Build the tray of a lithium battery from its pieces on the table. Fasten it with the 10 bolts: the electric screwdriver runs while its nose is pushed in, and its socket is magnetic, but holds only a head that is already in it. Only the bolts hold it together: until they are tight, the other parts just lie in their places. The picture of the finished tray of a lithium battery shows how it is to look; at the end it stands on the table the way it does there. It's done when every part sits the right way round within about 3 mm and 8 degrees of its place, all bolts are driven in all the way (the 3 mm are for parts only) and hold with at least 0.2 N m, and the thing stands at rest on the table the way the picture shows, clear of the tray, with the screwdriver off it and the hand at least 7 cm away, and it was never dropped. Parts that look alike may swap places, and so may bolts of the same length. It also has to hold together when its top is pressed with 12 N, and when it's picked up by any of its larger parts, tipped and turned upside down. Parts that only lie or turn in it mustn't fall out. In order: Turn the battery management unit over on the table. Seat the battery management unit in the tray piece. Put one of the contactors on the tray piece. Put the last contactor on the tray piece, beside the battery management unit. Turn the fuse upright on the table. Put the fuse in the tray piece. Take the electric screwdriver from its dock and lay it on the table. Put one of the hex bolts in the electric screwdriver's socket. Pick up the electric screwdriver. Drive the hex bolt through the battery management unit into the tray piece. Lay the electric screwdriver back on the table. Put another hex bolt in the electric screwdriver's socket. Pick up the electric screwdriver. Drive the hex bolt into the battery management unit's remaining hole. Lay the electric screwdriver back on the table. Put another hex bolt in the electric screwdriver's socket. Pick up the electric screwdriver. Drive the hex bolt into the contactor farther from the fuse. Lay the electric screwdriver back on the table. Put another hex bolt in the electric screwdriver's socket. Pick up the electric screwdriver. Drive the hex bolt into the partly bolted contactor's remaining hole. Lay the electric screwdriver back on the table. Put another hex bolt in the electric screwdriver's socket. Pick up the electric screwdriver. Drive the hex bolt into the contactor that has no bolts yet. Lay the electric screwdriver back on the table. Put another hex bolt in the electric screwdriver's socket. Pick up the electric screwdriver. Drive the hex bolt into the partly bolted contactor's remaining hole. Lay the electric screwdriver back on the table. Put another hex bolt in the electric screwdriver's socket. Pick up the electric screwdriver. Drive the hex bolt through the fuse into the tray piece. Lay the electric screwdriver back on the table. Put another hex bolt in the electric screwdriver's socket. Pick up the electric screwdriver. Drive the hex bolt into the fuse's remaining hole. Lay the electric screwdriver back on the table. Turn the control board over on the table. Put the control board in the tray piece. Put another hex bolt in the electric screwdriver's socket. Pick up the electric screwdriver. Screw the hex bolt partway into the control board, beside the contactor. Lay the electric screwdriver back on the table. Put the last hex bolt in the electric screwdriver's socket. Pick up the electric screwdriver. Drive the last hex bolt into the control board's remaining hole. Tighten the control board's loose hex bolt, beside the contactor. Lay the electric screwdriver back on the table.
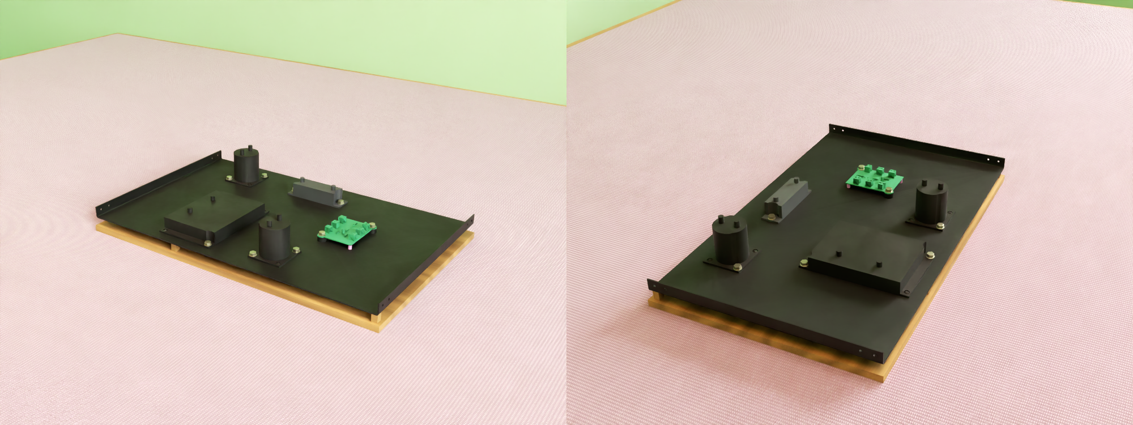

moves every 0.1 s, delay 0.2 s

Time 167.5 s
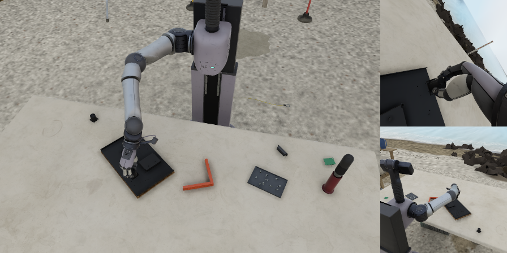C549 R438758411500600500463500407021t512522604i520555606m505555606r492536547e442693504

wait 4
R501500500i499494498
R501509501
R502519501
R502526500
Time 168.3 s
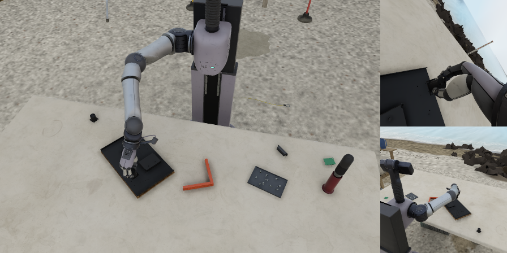C549 R438758411500600500463500407021t512522604i520555605m505555605r492536547e442694504

R501526499
R501518499
hold
hold
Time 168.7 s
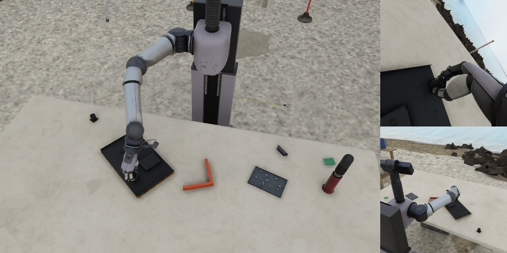C549 R438766411500600500463500407021t512521605i520555605m505555605r492536547e443698503

R501499501
hold
Rt500510498
hold
hold
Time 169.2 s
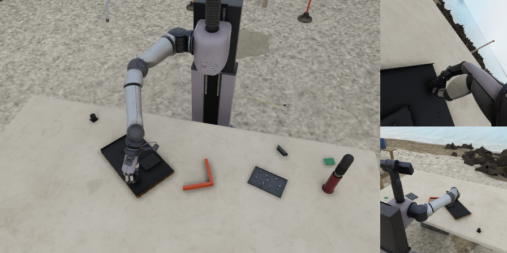C549 R438768411500600500463500407021t512521605i520555605m505555605r492536547e444699502

hold
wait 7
Rt501511498
R501500501
R501504502
